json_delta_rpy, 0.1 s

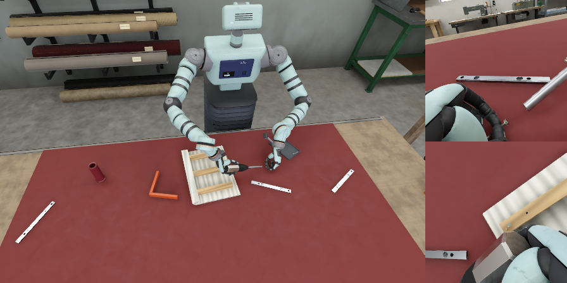R 651 -92 91, -7 93 -36, 42 -30 -85, 25, tips 10 19 104, 17 58 106, 3 54 105. L 611 88 4, 13 -56 -82, -97 -23 0, 0, tips 15 -35 89, 16 -45 90, 5 -38 53. Base. Camera 1255 -294 981, -66 10 -75, 13 99 1

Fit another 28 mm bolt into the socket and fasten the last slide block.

{"right": {"position": {"x": -0.5, "y": 3.0, "z": -1.4}, "grip": 0.12}}
